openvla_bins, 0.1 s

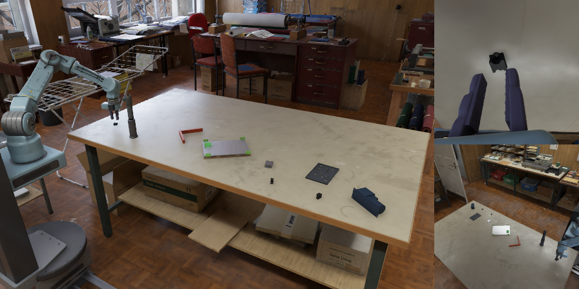R -585 -156 2016, 2 90 44, 96 11 -27, 24. Base. Camera 1543, -2 -90 -44

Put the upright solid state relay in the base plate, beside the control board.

128 133 130 128 127 128 86 128 128 128
